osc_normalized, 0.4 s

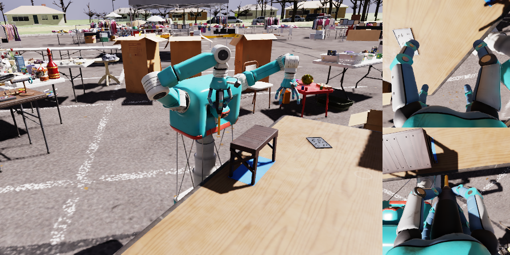R 376 -309 379, -1 0 -100, -68 -73 1, 28, tips 0 -21 123, 20 0 123, 0 20 123, -20 0 122. L 394 270 279, 0 0 -100, -5 -100 0, 124, tips 0 69 123, 69 0 123, 0 -68 123, -68 0 123. Base. Camera 1073 -1140 722, -67 64 -38, 70 72 -2

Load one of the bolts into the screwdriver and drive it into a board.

[0.045, 0.045, -0.002, 0.000, -0.004, 0.039, 0.79, 0.000, 0.000, 0.000, 0.000, 0.000, 0.000, 0.000, 0.000, 0.000, 0.000, 0.000, 0.000, -0.044, 0.042, -0.004, -0.001, -0.001, 0.031, -0.96, 0.000, 0.000, 0.000, 0.000, 0.000, 0.000, 0.000, 0.000, 0.000, 0.000, 0.000, 0.000, -0.004, -0.002, 0.006]
